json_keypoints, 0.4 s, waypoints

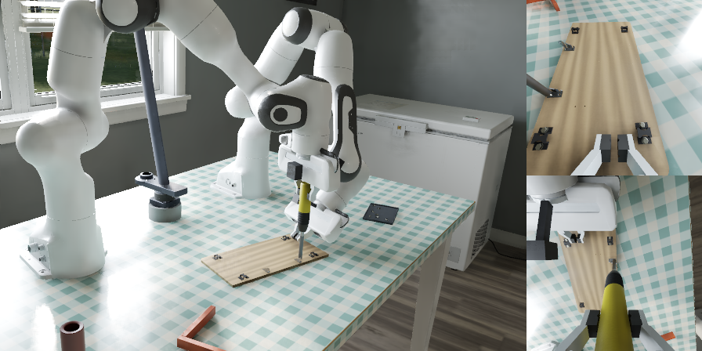R 482 16 199, 0 1 -100, 94 -34 -1, 29. L 414 109 27, -27 -73 -63, -94 34 0, 7. Camera 1085 -1031 635, -55 78 -31, 81 59 5
{"right": {"points": [482.2, 14.9, 319.3, 458.7, 24.5, 199.5, 505.1, 7.7, 199.2]}, "left": {"points": [445.7, 196.7, 102.3, 401.2, 113.5, 26.9, 426.4, 104.4, 26.9]}}

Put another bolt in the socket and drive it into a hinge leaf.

{"right": {"points": [482.2, 14.8, 317.5, 472.5, 19.5, 197.6, 491.3, 12.6, 197.5]}, "left": {"points": [445.7, 196.7, 101.8, 396.5, 115.2, 26.4, 431.1, 102.7, 26.4]}}
